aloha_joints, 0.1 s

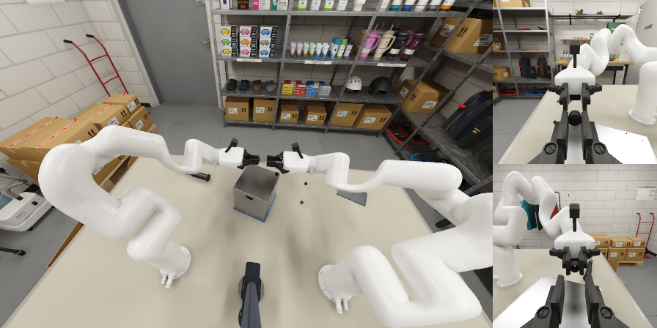R joints 103 -54 -85 142 64 38 -133, 441 -50 1041, 0 100 0, 100 0 -1, 26. L joints -75 34 91 140 80 54 -141, 441 36 1041, 0 -100 0, -100 0 0, 16. Camera -81 9 1568, 68 8 -73, 11 -99 0
[-1.309, 0.587, 1.588, 2.437, 1.403, 0.944, -2.459, 0.18, 1.804, -0.943, -1.488, 2.473, 1.118, 0.660, -2.323, 0.29]

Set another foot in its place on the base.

[-1.309, 0.587, 1.590, 2.437, 1.403, 0.943, -2.457, 0.10, 1.865, -0.956, -1.493, 2.459, 1.155, 0.616, -2.353, 0.29]
